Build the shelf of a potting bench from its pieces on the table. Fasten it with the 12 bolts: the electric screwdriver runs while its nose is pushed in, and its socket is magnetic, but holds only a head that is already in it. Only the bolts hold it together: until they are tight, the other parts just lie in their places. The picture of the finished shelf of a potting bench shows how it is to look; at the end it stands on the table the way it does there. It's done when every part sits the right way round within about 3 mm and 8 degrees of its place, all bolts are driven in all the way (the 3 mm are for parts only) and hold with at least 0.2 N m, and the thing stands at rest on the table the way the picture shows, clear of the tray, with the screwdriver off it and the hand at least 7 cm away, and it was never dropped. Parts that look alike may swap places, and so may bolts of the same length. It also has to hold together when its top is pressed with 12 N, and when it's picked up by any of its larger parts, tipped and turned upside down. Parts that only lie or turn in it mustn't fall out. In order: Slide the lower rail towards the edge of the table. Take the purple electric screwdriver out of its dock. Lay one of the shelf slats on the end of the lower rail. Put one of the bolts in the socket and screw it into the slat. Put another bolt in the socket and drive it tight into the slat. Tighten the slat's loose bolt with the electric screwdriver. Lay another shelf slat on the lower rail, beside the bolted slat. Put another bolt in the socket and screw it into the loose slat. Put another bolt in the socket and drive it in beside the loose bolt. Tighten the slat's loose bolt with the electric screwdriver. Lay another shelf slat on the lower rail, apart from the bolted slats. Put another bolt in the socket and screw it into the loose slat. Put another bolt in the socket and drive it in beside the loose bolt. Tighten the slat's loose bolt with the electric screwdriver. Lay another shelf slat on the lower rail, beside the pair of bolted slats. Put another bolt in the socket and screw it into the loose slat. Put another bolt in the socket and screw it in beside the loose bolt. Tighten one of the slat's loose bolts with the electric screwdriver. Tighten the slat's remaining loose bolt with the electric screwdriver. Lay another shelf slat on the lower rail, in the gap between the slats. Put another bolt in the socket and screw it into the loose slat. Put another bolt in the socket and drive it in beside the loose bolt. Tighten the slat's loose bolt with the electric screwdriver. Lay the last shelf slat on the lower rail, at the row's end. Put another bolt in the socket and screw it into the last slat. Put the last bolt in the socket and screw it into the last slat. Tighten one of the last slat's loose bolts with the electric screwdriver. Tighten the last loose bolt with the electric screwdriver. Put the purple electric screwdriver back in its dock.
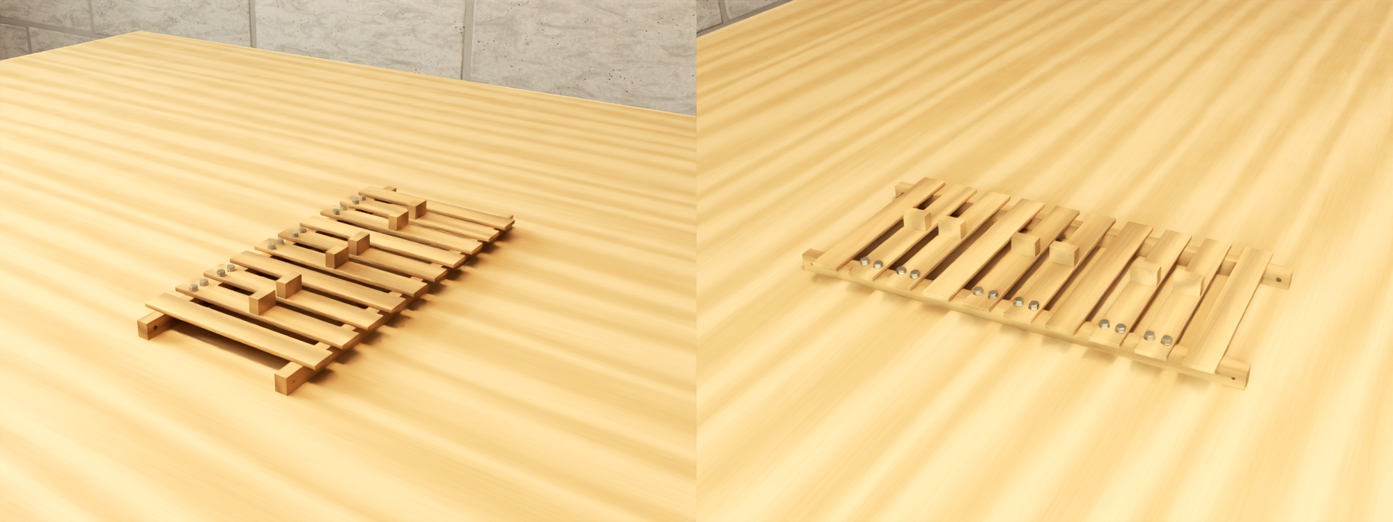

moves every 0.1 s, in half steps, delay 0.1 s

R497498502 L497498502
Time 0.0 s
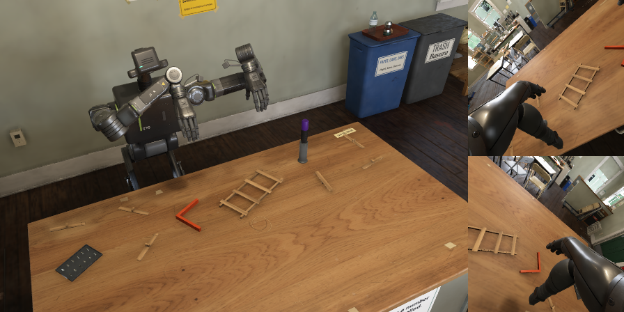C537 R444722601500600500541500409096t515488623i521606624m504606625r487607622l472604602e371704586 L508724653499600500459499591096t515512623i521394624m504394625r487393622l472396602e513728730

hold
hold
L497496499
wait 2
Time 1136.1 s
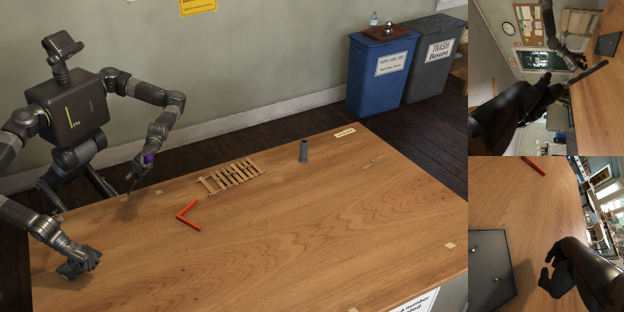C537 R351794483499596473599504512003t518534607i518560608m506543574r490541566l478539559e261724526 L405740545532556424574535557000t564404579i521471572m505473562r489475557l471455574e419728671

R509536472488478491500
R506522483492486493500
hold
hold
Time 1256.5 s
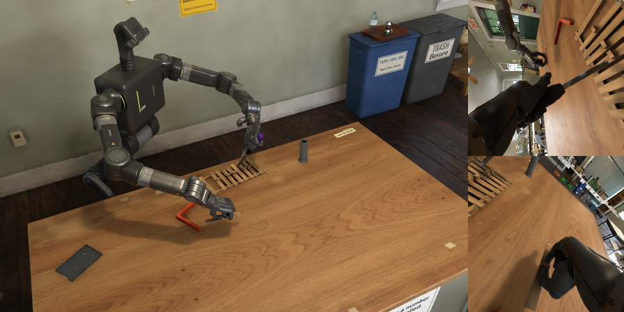C537 R474790542500600501594500535000t518535606i519555608m507544566r490542559l479540554e380723550 L515768617554571455558507581000t565404579i521471573m505473563r489475557l471455574e476734729

R486500552500464500500
R488500555500460500500
R487500554500460500500
R487496554500460500500
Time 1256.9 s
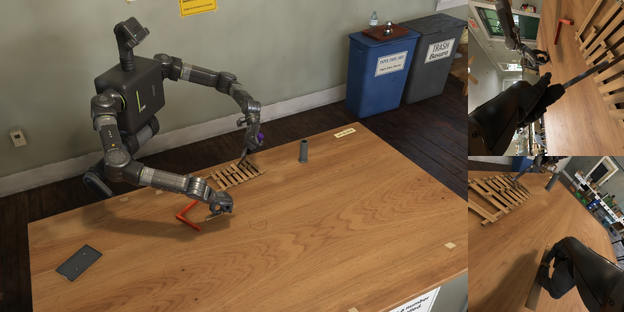C537 R472791551500600501583500556000t518535606i519555608m507544566r490542559l479540554e380724550 L515768617554571455558507581000t565404579i521471573m505473563r489475557l471455574e476734729

R487496554500460500500
R487496556500460500500e517500506
R487498554500460500500
R487496554500460500500
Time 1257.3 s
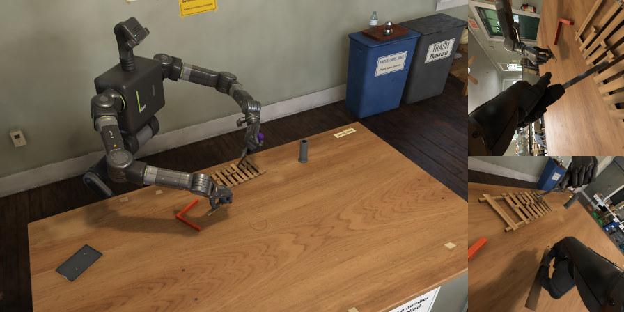C537 R470791562500600500564500577000t518535606i519555608m507544566r490542559l479540554e382725551 L515768617554571455558507581000t565404579i521471573m505473563r489475557l471455574e476734729

R487496554500460500500
R487498556501460502500
R487496556501460502500
R487496556500460500500
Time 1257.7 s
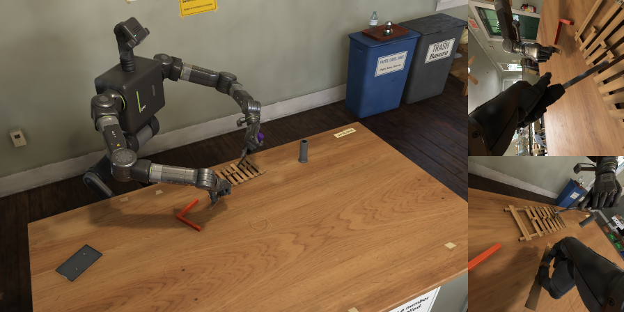C537 R467790572500600500541500591000t518535606i519555608m507544566r490542559l479540554e385726553 L515768617554571455558507581000t565404579i521471573m505473563r489475557l471455574e476734729

R487496556500460500500
R487498556500460500500e527498514
R487500556500460500500
R487500554500460500500
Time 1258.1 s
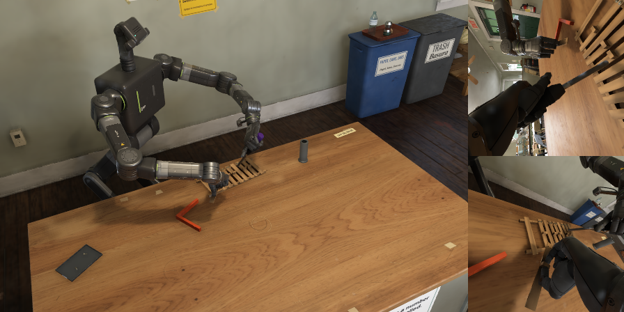C537 R465790583500600500515500599000t518535606i519555608m507544566r490542559l479540554e390727555 L515768617554571455558507581000t565404579i521471573m505473563r489475557l471455574e476734729

R487502554501460502500
R489500553501460502500
R488498555500460500500
R488496555500460500500
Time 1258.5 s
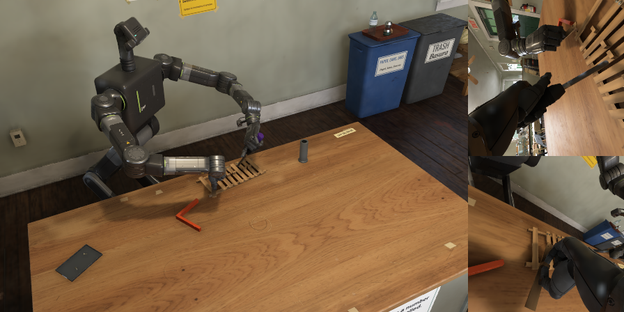C537 R463791593499600501487499599000t518535606i519555608m507544566r490542559l479540554e396727559 L515768617554571455558507581000t565404579i521471573m505473563r489475557l471455574e476734729

R487496554500462500500e533496525
R490500550500462500500
R489506548500464500500
R488514544500468500500
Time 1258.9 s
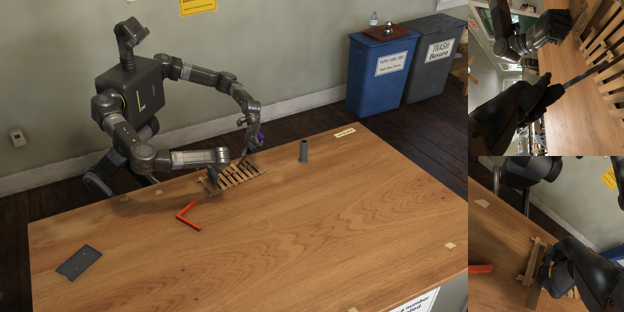C537 R461791604499600500461500592000t518535606i519555608m507544566r490542559l479540554e402727564 L515768617554571454558507581000t565404579i521471573m505473563r489475557l471455574e476734729

R491522528500480500500
R498528513
R499520503
hold
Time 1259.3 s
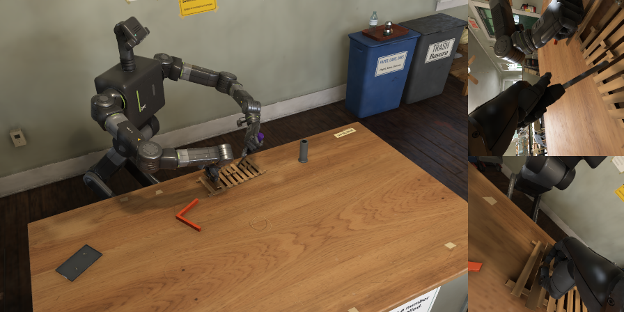C537 R460795610499600500448499585000t518535606i519555608m507544566r490542559l479540554e405730568 L515768617554571454558507581000t565404579i521471573m505473563r489475557l471455574e476734729

hold
hold
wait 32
R499500503
R502504511
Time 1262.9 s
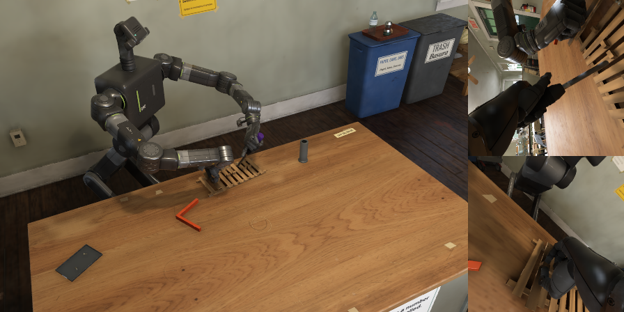C537 R460796610499600500448499585000t518535606i519555608m507544566r490542559l479540554e405730568 L515768617554571454558507581000t565404579i521471573m505473563r489475557l471455574e476734729

R502510515
R499518514
R498522508500502500500
R496520505
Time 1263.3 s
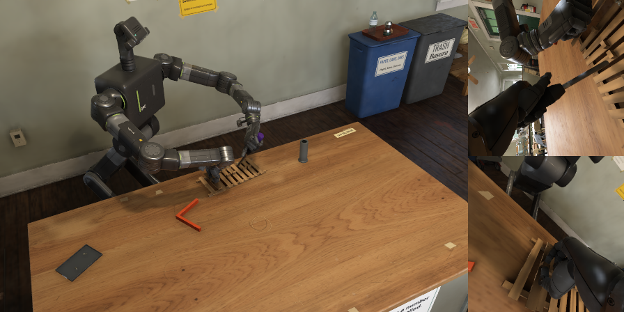C537 R461799612499600500448499585000t518535606i519555608m507544566r490542559l479540554e406732570 L515768617554571454558507581000t565404579i521471573m505473563r489475557l471455574e476734729

R498514504
R498510504
R499510503
R498504501
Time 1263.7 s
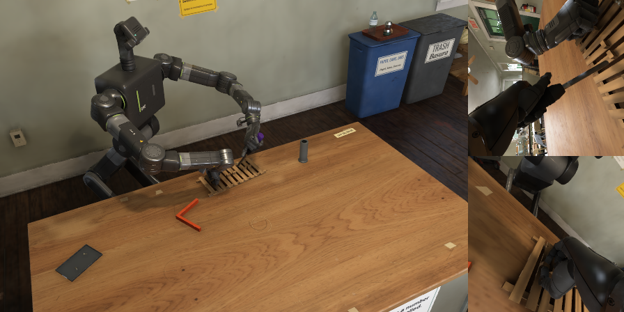C537 R460802613499600500449499586000t518535606i519555608m507544566r490542559l479540554e406734571 L515768617554571454558507581000t565404579i521471573m505473563r489475557l471455574e476734729

hold
Ri500497499
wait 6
Rm500500501
hold
hold
Rr500500501
Rt500502499l500500501
Ri500498499
hold
Rt500503499
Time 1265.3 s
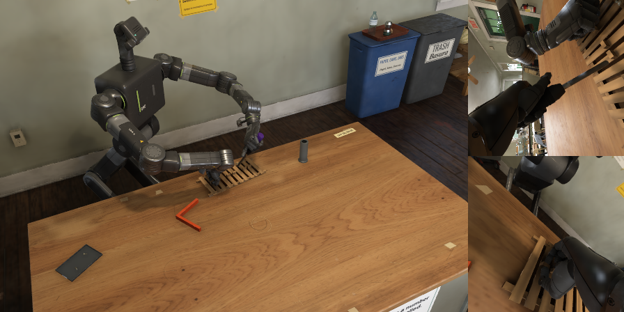C537 R461803613499600500449499586000t518535607i519555608m507544567r490542560l478540555e406734571 L515768617554571454558507581000t565404579i521471573m505473563r489475557l471455574e476734729

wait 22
Rt500501500i500499500
Rt500499500i500501500
hold
Rt500498500i500502500
Rt500497501i500503500
Rt500495500i499505500
Rt500495500i499508500m500500503r500500502l500500502
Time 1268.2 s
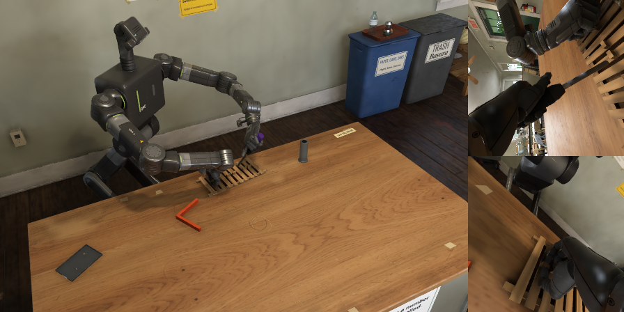C537 R461803613499600500449499586003t518532607i519558608m507544567r490542560l478540555e406734571 L515768617554571454558507581000t565404579i521471573m505473563r489475557l471455574e476734729

Rt500498499m500500505
Rm500500506
Rr500500502l500500502
Rr500500502
